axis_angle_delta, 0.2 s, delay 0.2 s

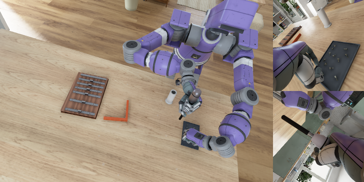R 621 -91 295, 90 -42 -11, 41 91 -8, 0, tips 35 62 104, 20 36 70, 5 36 70, -9 32 65. L 593 38 24, -3 -5 -100, 52 85 -5, 1, tips 18 -35 106, 19 -58 108, 7 -44 74, -10 -40 66. Base. Camera 1021 -255 902, -59 -5 -81, -26 96 13

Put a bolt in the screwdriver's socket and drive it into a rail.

right position: 0.0 0.0 0.0; rotation: 0.48 0.88 0.01 0.4; thumb: -0.1 0.3 -0.2; index: 0.0 1.1 -1.1; middle: 0.1 0.7 -1.4; ring: 0.0 0.9 -1.3
left position: -0.3 0.3 -0.2; rotation: 0.47 -0.27 -0.84 1.0; gripper: 0.1; thumb: 0.0 0.1 0.1; index: 0.0 0.0 0.0; middle: 0.0 0.0 0.0; ring: 0.0 0.0 0.0
base: 0.0 0.0 0.0
